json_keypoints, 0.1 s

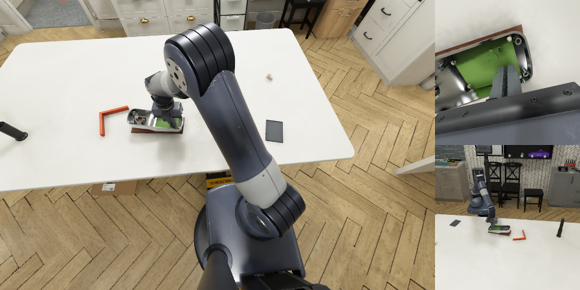R 467 303 36, -1 0 -100, -11 -99 0, 5. Base. Camera 5 148 676, 46 -5 -88, -10 -100 0
{"arm": {"points": [468.1, 302.8, 156.0, 468.5, 315.5, 36.0, 465.7, 291.0, 35.9]}, "base": [0.0, 0.0, 0.000]}

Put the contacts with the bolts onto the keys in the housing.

{"arm": {"points": [467.5, 302.7, 156.1, 468.8, 322.9, 36.2, 464.3, 283.5, 36.1]}, "base": [0.0, -0.1, 0.000]}
